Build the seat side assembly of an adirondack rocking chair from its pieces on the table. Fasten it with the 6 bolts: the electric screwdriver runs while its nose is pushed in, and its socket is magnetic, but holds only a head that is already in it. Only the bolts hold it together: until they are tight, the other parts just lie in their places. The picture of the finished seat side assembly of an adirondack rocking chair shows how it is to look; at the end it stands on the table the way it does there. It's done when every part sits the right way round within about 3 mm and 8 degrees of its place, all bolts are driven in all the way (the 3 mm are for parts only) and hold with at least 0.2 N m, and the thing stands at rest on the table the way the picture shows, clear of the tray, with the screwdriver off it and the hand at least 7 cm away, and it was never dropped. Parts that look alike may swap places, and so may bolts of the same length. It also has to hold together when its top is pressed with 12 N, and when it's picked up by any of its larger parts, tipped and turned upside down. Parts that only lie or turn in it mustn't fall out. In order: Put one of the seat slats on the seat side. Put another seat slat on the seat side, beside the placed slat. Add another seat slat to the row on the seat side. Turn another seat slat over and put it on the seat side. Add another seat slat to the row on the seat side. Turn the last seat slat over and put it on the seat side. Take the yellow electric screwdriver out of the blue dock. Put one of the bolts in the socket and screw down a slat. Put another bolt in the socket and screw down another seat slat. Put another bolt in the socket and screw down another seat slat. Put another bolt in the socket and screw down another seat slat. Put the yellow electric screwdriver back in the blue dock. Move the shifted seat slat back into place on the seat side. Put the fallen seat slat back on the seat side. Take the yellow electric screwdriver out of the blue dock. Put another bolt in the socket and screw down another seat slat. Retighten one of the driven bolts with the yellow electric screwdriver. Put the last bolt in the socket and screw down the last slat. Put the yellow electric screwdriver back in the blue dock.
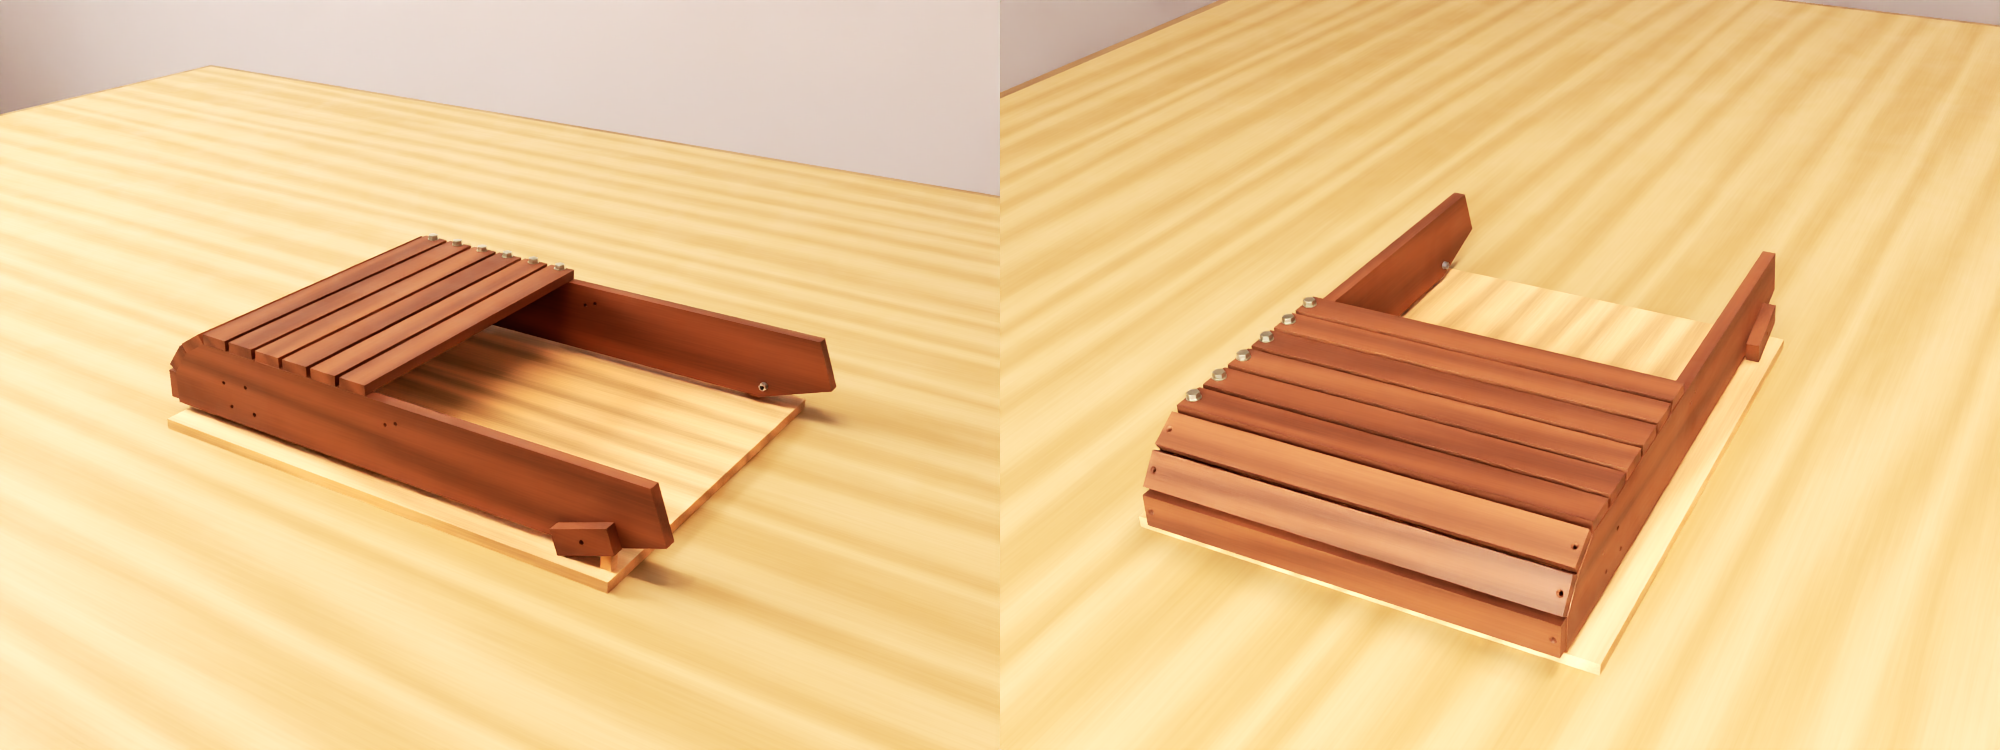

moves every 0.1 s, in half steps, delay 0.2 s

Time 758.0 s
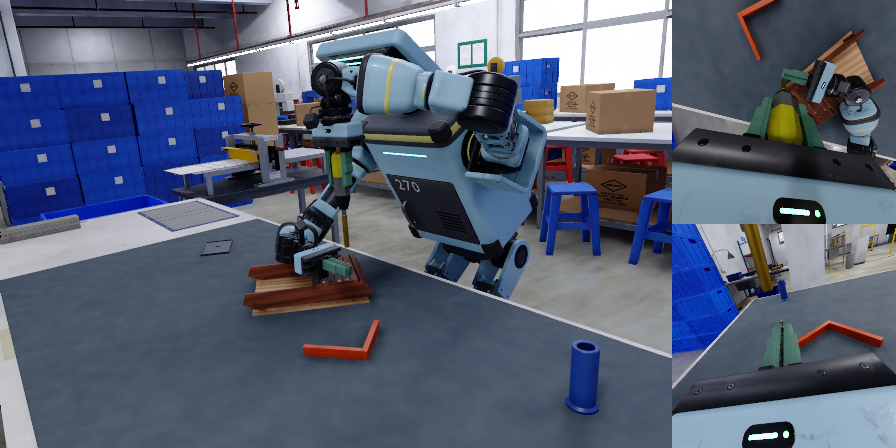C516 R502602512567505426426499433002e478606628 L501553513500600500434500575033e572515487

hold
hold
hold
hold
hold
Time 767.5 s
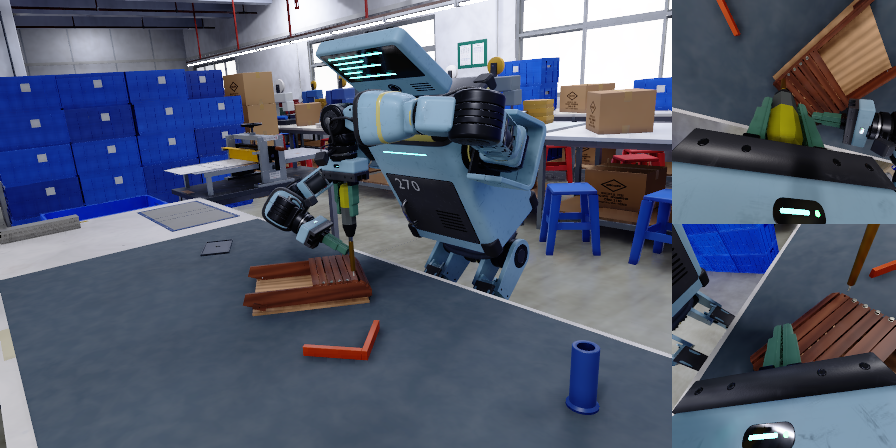C516 R503609567579548463458499409004e459592664 L504574531500600500434500575033e567521487

hold
hold
hold
hold
hold
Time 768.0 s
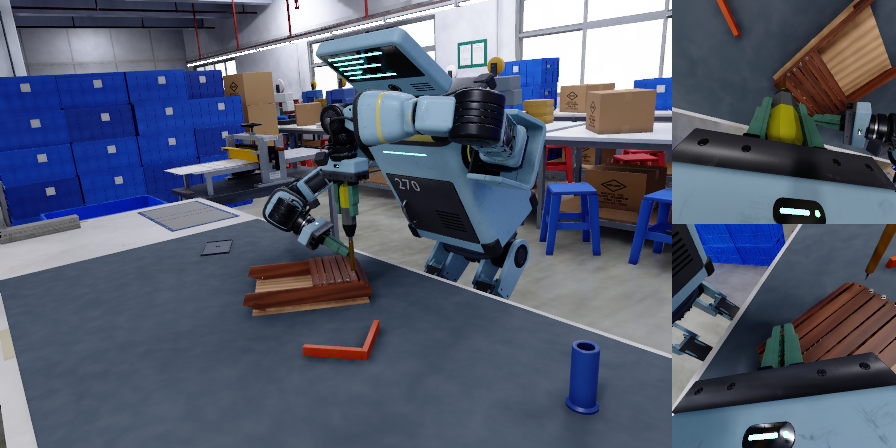C516 R503611569579550466460500408004e459592665 L504574531500600500434500575033e567521487

hold
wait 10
L502500500
L502500502
L500500502
L500500502
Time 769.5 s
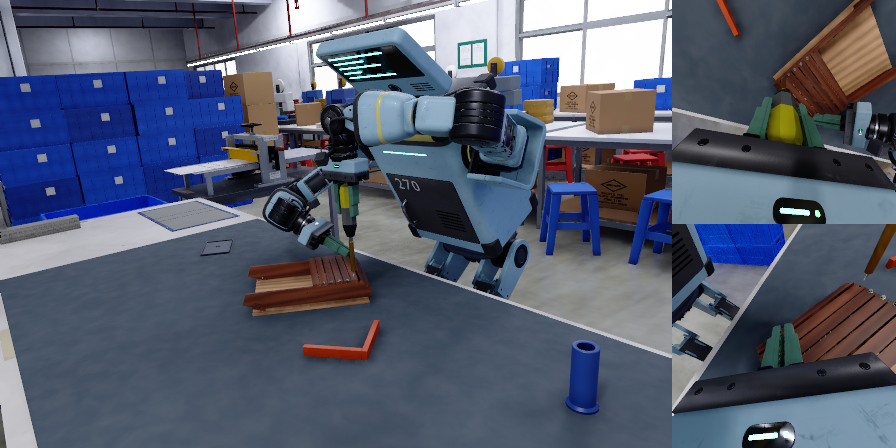C516 R503611569579550466460500408004e459592665 L504574531500600500434500575033e567521487

R500502500 L500502500
L500502500
L502502502
L502502502
L502502502
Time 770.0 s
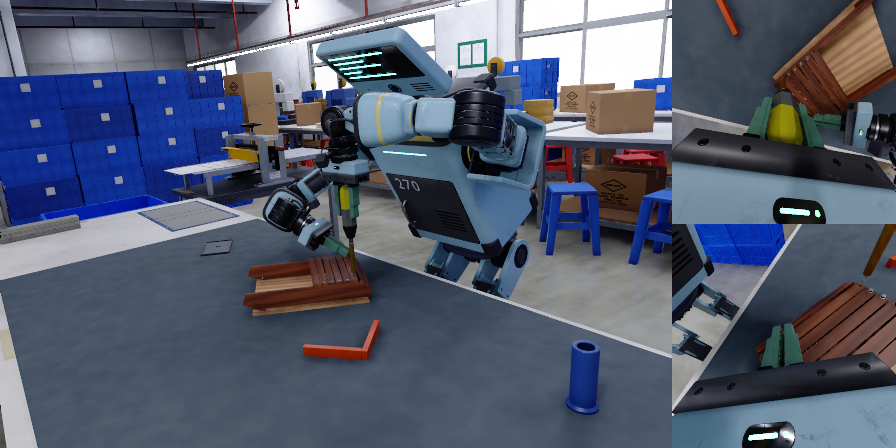C516 R503611569579550466460500408004e459592665 L504575531500600500434500575033e567521487

L500502502
L500504500
hold
L500500500
hold
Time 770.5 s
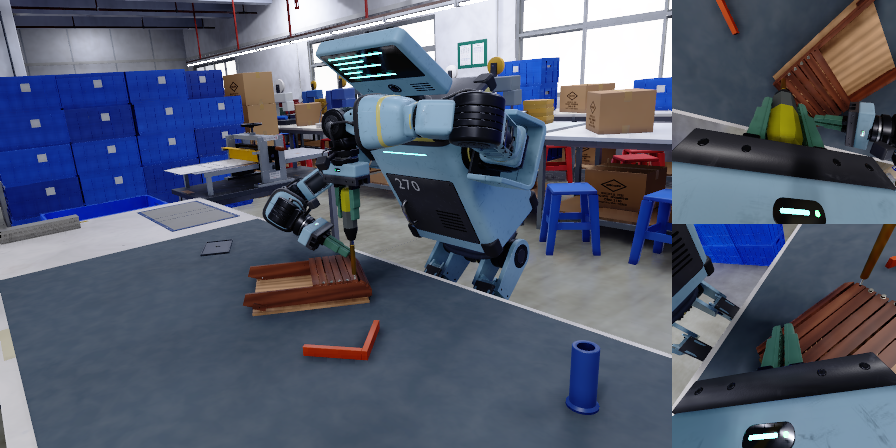C516 R503611569579550466460500408004e459592665 L505576531500600500434500575033e567522486

L500500500
L500502500
L502504500
L500498500
hold
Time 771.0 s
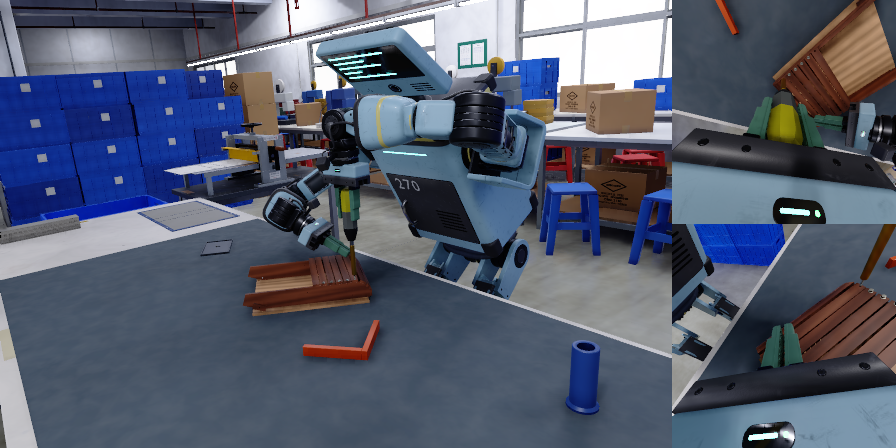C516 R503611569579550466460500408004e459592665 L505577531500600500434500575033e567522486

hold
hold
hold
hold
hold
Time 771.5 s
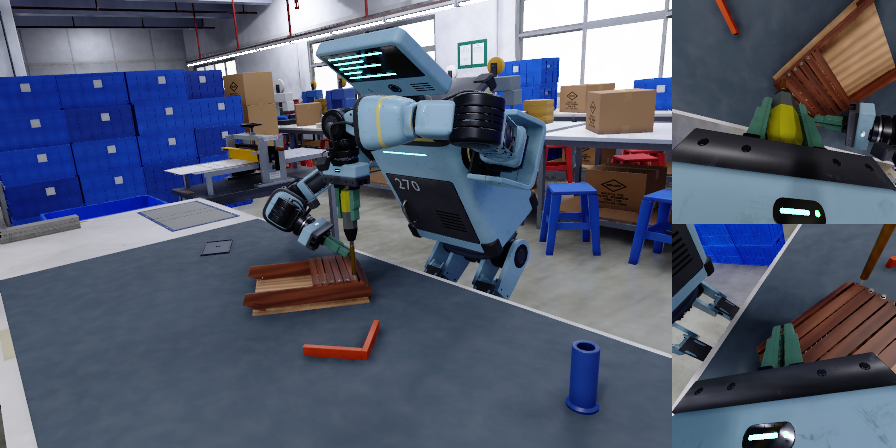C516 R503611569579550466460500408004e459592665 L504577531500600500434500575033e567522486

hold
hold
hold
hold
L500500502
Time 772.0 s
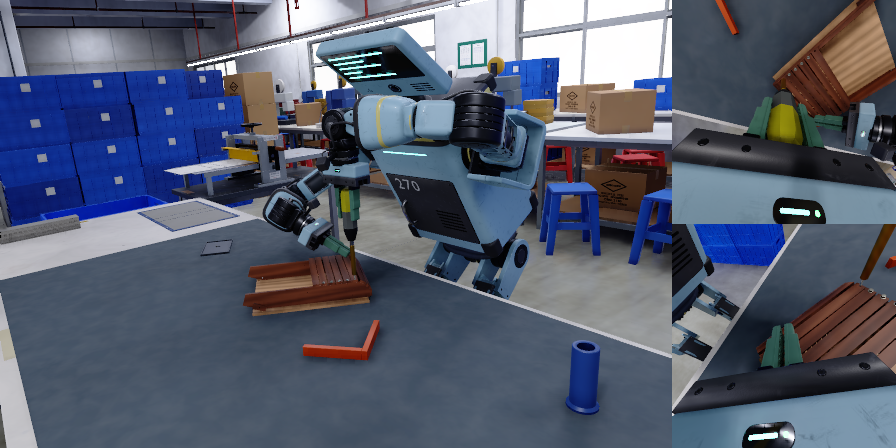C516 R503611569579550466460500408004e459592665 L504577531500600500434500575033e567522486

L498500502
hold
L500500500
hold
hold
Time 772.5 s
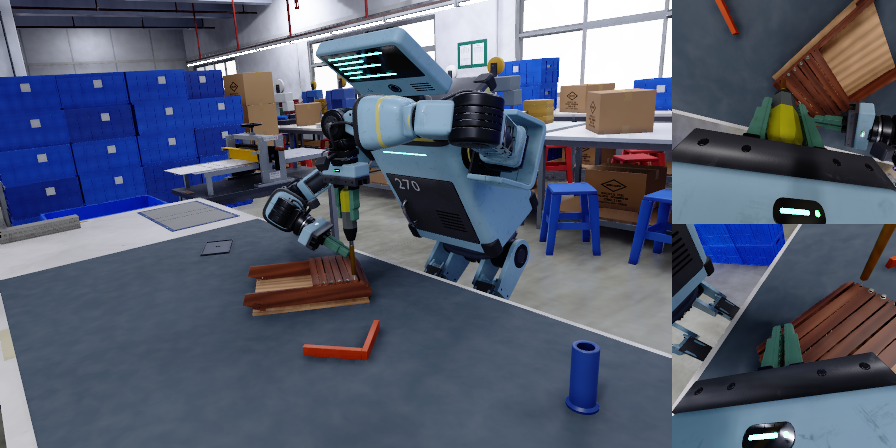C516 R503611569579550466460500408004e459592665 L504577532500600499434500575033e567522487

hold
hold
hold
hold
hold
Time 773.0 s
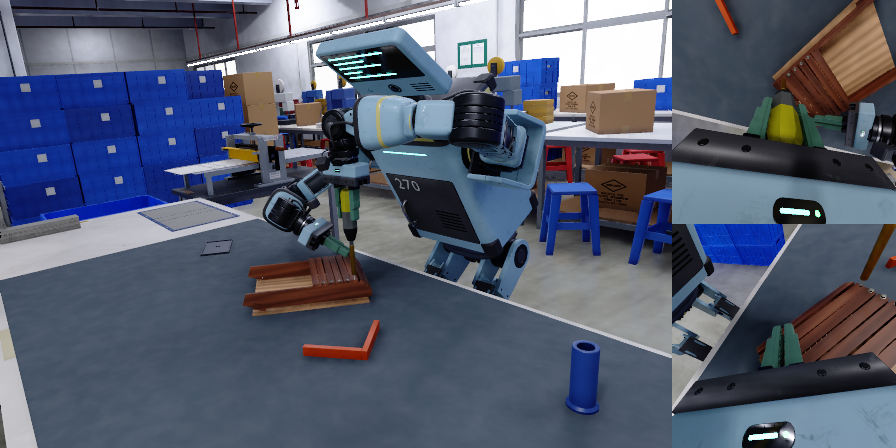C516 R503611569579550466460500408004e459592665 L504577532500600500434500575033e567522486

hold
hold
L500500498
L500500498502498498500
L502500498
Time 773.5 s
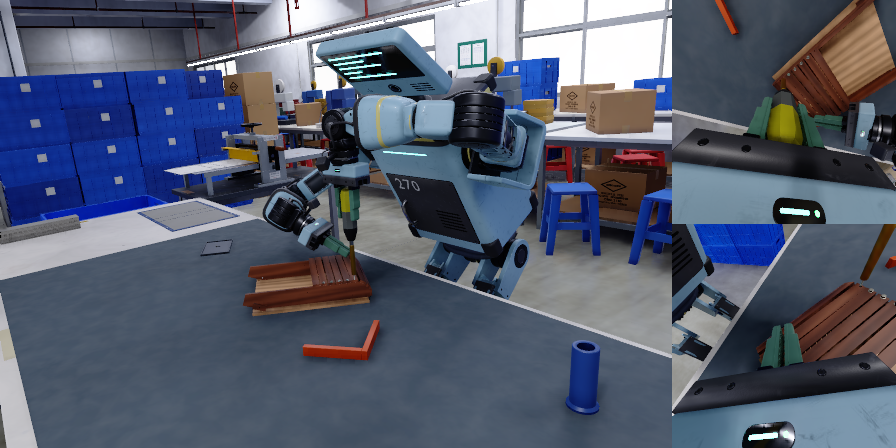C516 R503611569579550466460500408004e459592665 L504577531500600500434500575033e567522486

L503500497500500500500
L502502500
L497502503
L499502504
L502498498
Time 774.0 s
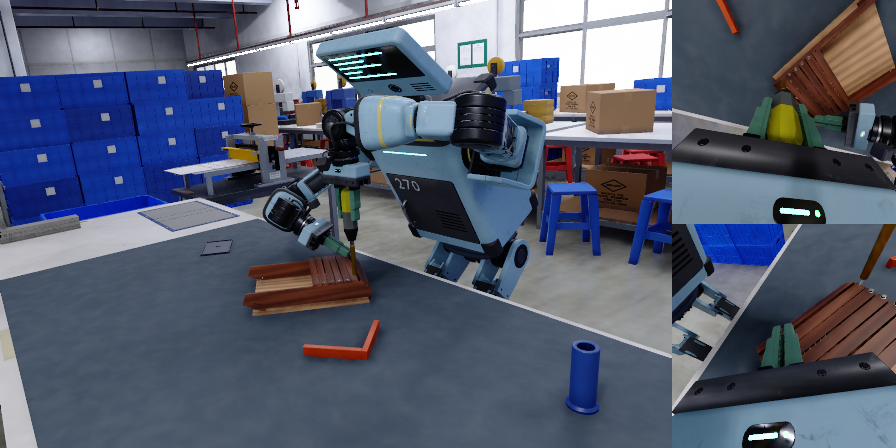C516 R503611569579550466460500408004e459592665 L504577531500600500433500574033e567522486

hold
hold
hold
hold
hold
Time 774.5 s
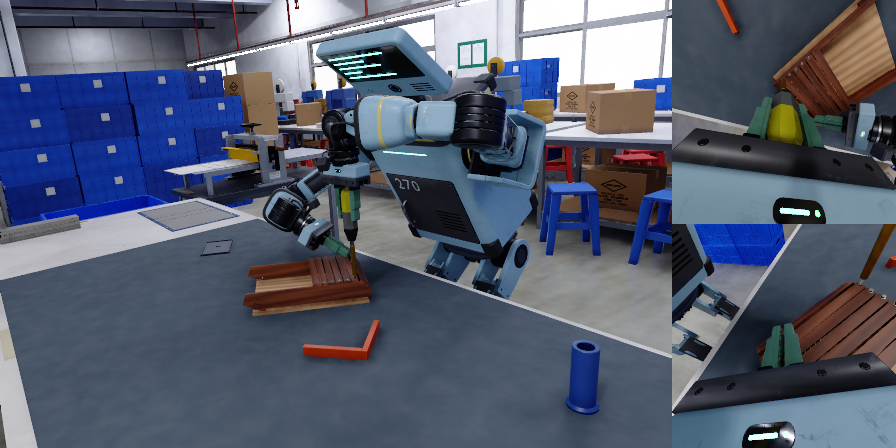C516 R503611569579550466460500408004e459592665 L505577531500600500433500574033e568523486

hold
hold
hold
hold
L500496502
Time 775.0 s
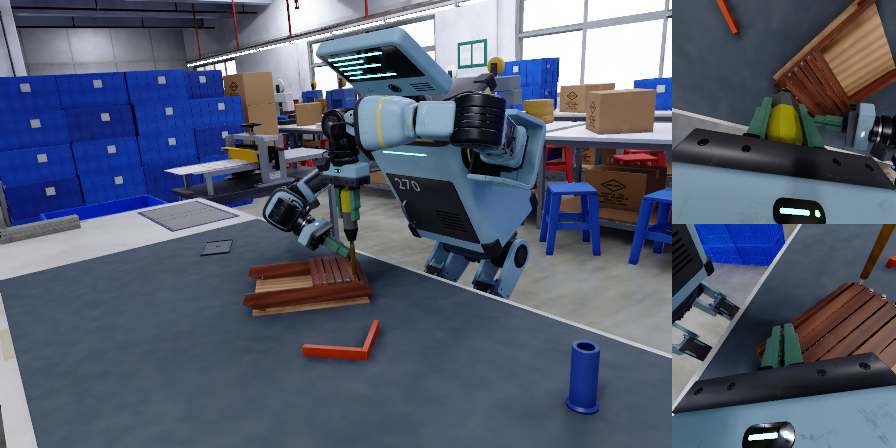C516 R503611569579550466460500408004e459592665 L505577531500600500433500574033e568523486

hold
L498498502
L498498502
L503498503
hold
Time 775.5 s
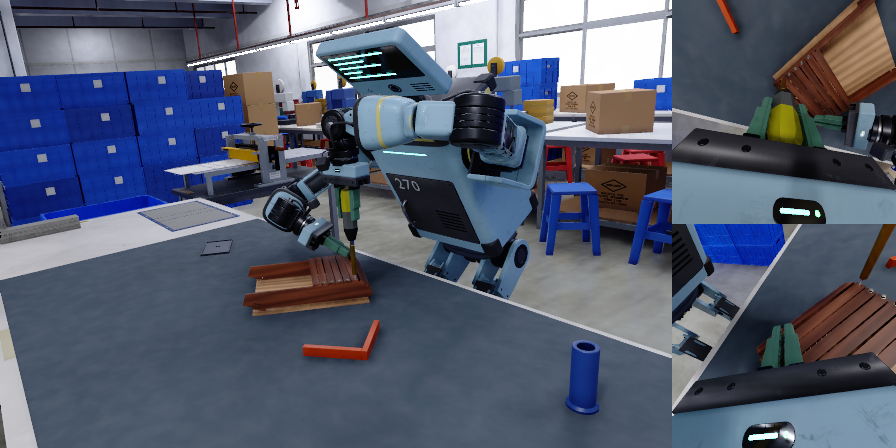C516 R503611569579550466460500408004e459592665 L504577531500600500433500574033e567522486

L502498498
L499498496
L498498498
L498498502
L500500502
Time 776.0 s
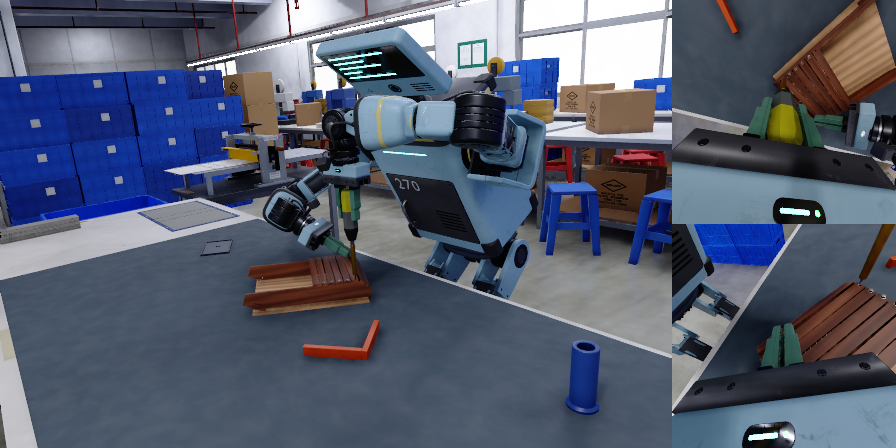C516 R503611569579550466460500408004e459592665 L505577531500600500433500574033e567523486

L502502502
L504504501
L504506499
L500498500
hold
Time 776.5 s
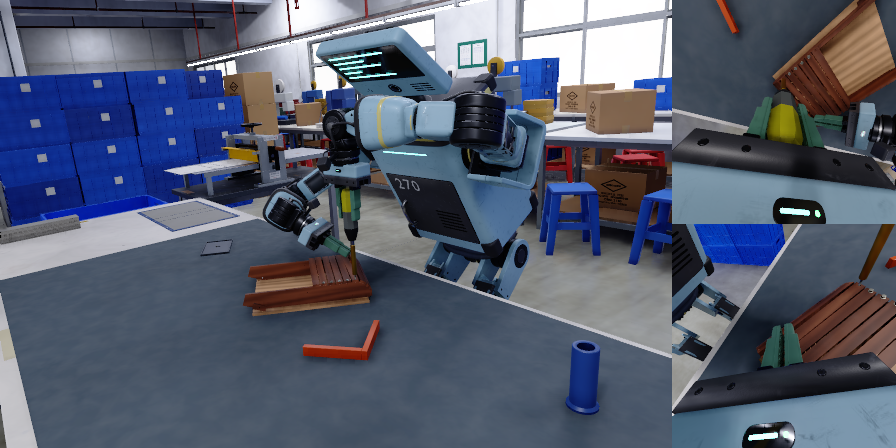C516 R503611569579550465460500408004e459592665 L505577532500600500433500574033e567523486

L500498500
hold
hold
hold
hold
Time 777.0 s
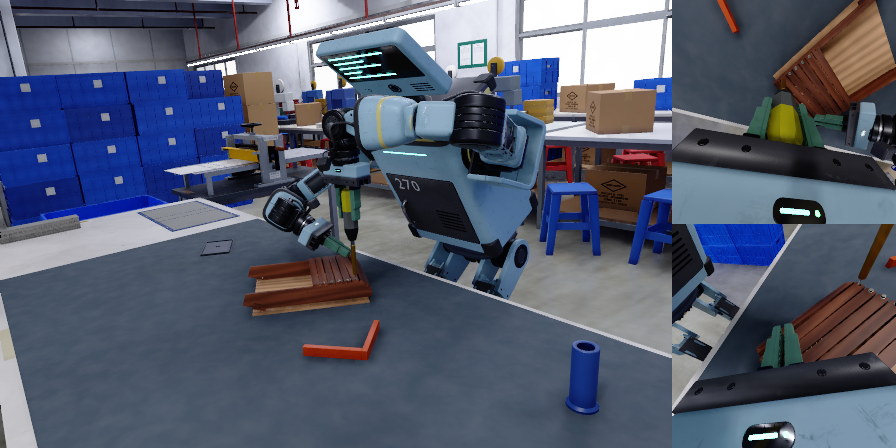C516 R503611569579550466460500408004e459592665 L505577531500600500433500574033e567523486

hold
hold
hold
L500492500
L500488498
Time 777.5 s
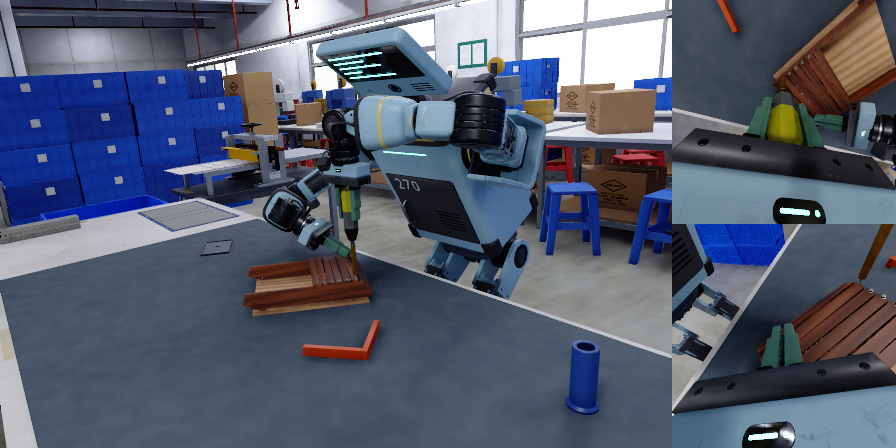C516 R503611569579550466460500408004e459592665 L505577531500600500433500574033e567523486

L495484497
L493484495
hold
hold
hold
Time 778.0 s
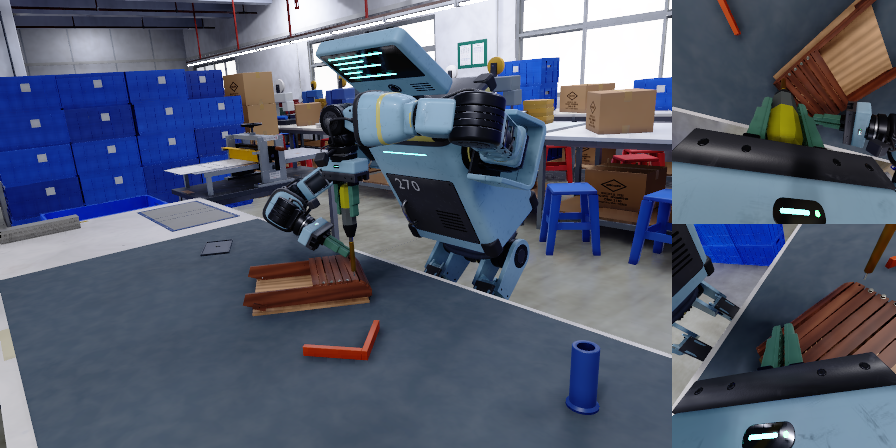C516 R503611569579550466460500408004e459592665 L504574531500600500433500574033e567522487

hold
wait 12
L500498500
L500500500
L502500502
L502500502
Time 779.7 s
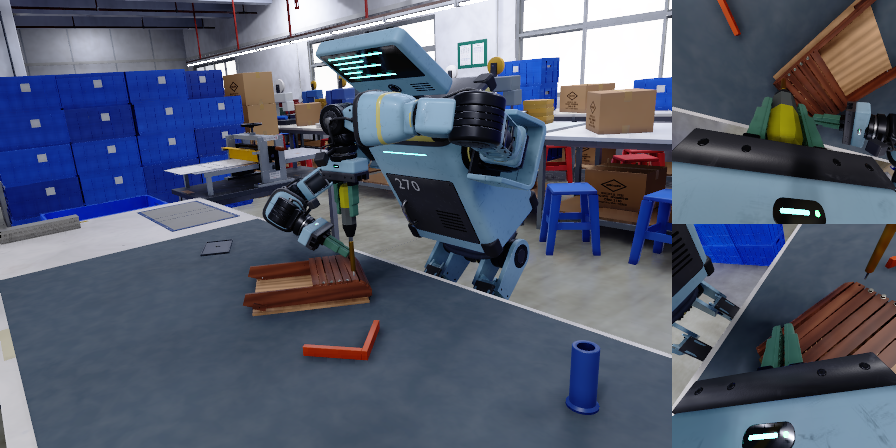C516 R503611569579550466460500408004e459592665 L504574531500600500433500574033e567522487

L502500502
L502502502
L502502502
L502502502
L500502502
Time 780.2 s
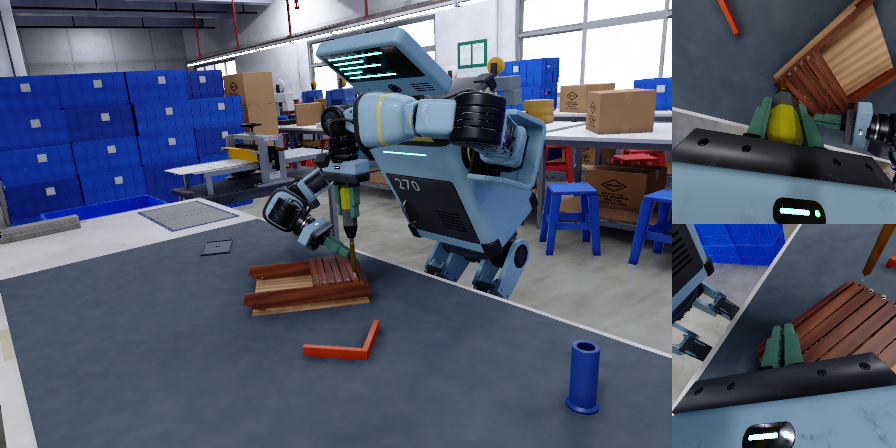C516 R503611569579550466460500408004e459592665 L505575531500600500433500574033e568522486

L500504500
L500504500
L502502500
L500500500
L500500500
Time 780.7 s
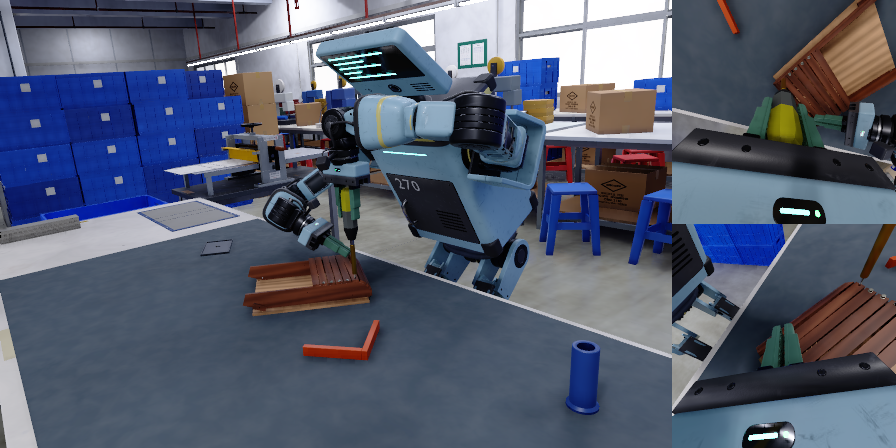C516 R503611569579550466460500408004e459592665 L505576531500600500433500574033e568523486

L500502500
L500502500
L500502500
L500498500
hold
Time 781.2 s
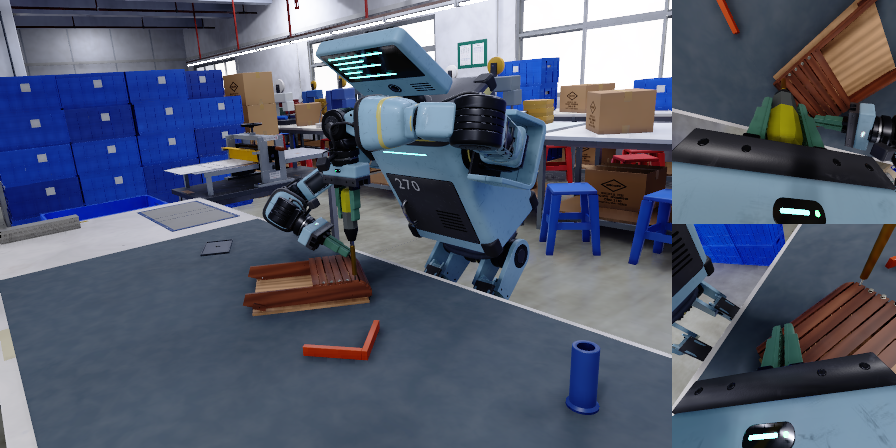C516 R503611569579550466460500408004e459592665 L505577531500600500433500574033e567523486

hold
hold
hold
hold
hold
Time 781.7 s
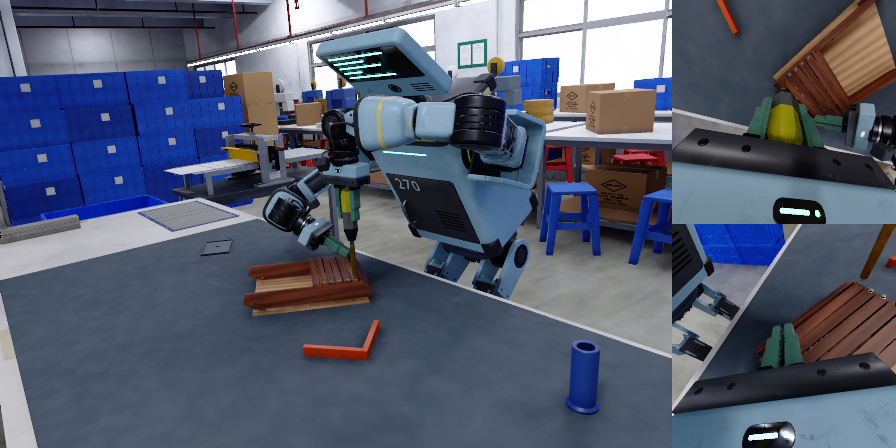C516 R503611569579550466460500408004e459592665 L505577531500600500433500574033e567523486

hold
hold
hold
L502500500
L502502500
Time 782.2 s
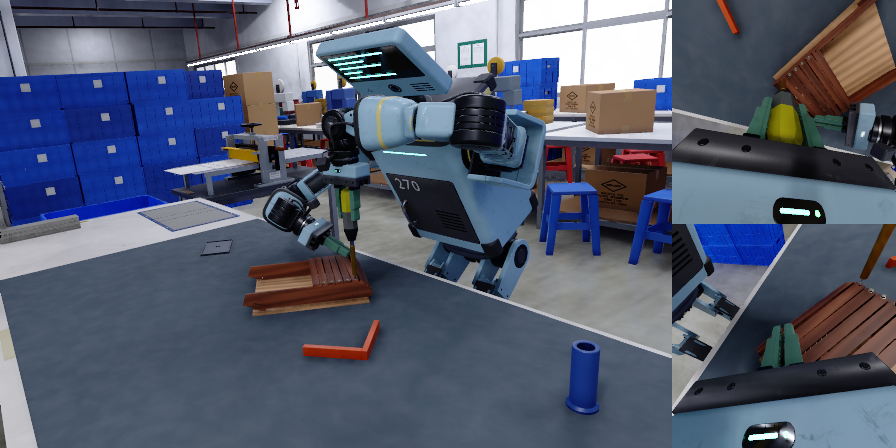C516 R503611569579550466460500408004e459592665 L505577531500600500433500574033e567523486

L500502502
hold
L500498500
hold
hold
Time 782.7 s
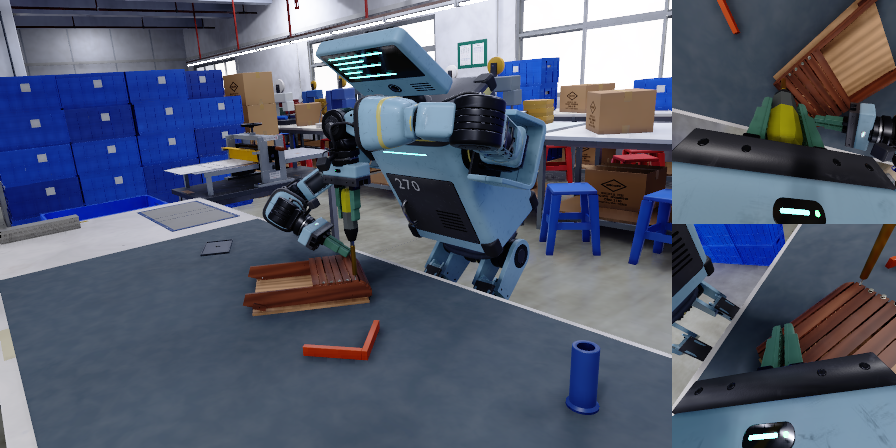C516 R503611569579550466460500408004e459592665 L505577531500600500433500574033e567523486

hold
hold
hold
hold
hold
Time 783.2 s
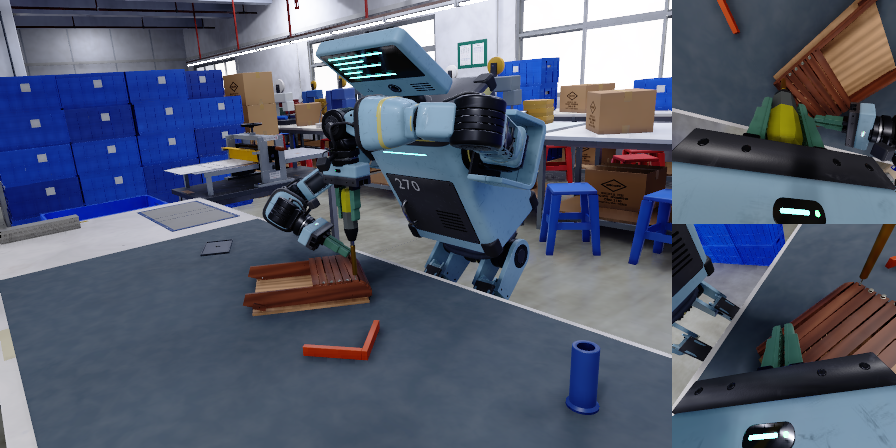C516 R503611569579550466460500408004e459592665 L505577531500600500433500574033e567523486

hold
hold
L500498500
L500496500
L498496500
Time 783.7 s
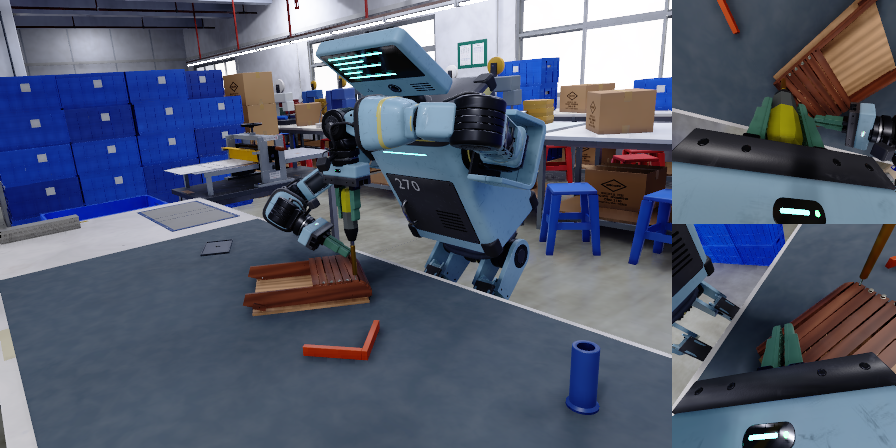C516 R503611569579550466460500408004e459592665 L505577531500600500433500574033e567523486

hold
L500498502
L504498501
L503498497
L501498496
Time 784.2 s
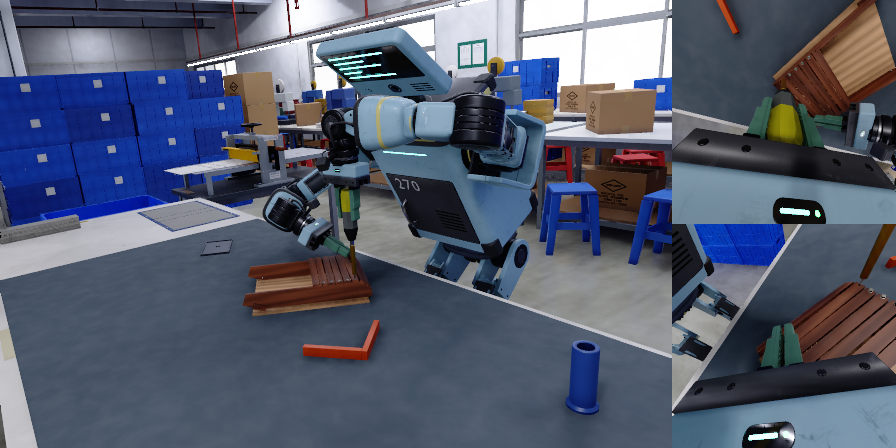C516 R503611569579550466460500408004e459592665 L505576531500600500433500574033e567523486

hold
L498498502
L498500502
L500500502
L500502502
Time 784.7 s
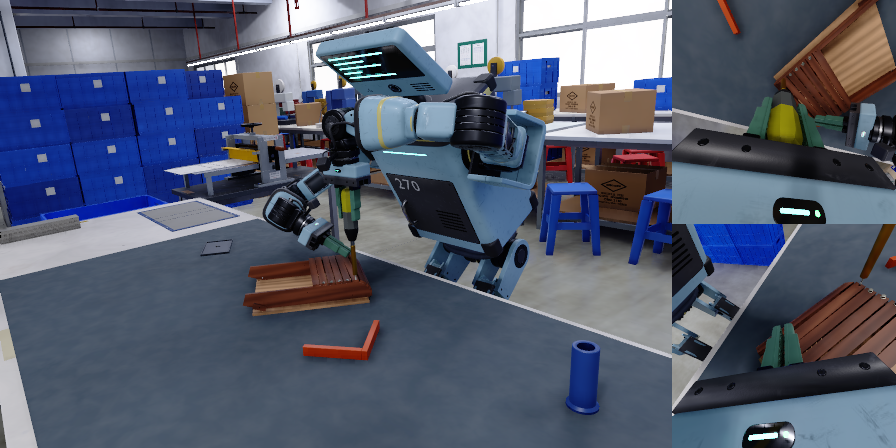C516 R503611569579550466460500408004e459592665 L505577531500600500433500574033e568523486

L500504502
L500506502
L500496500
hold
hold
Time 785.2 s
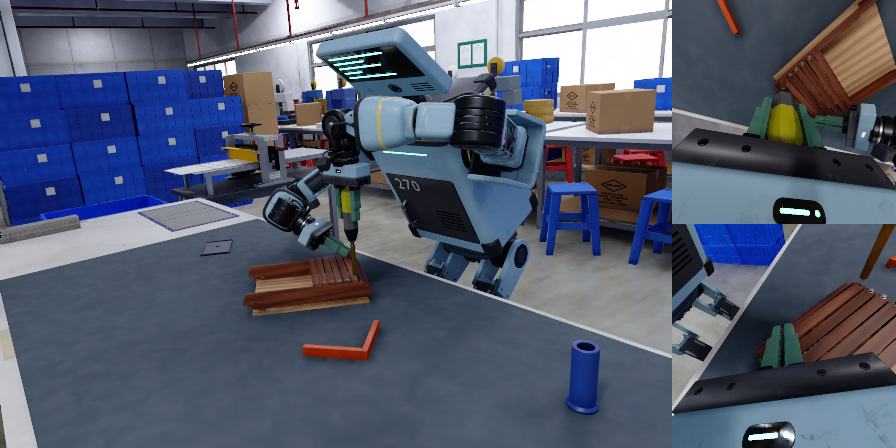C516 R503611569579550466460500408004e459592665 L505577531500600500433500574033e567523486

hold
hold
L500498500
hold
hold
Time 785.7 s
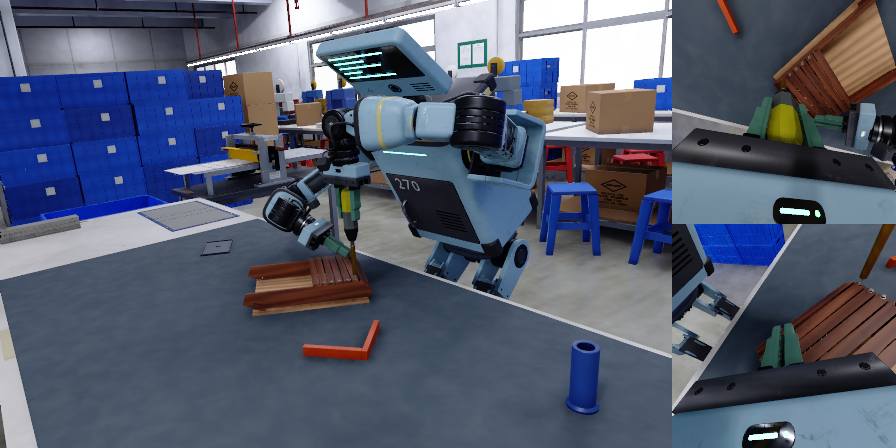C516 R503611569579550466460500408004e459592665 L505577531500600500433500574033e567523486

hold
hold
hold
L500500502
L498502502
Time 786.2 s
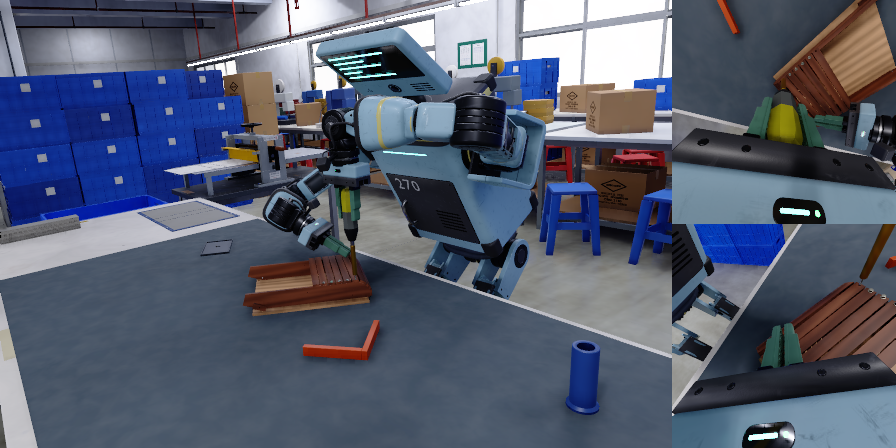C516 R503611569579550466460500408004e459592665 L505577531500600500433500574033e567523486

L497502503
L500498500
L502500500
hold
hold
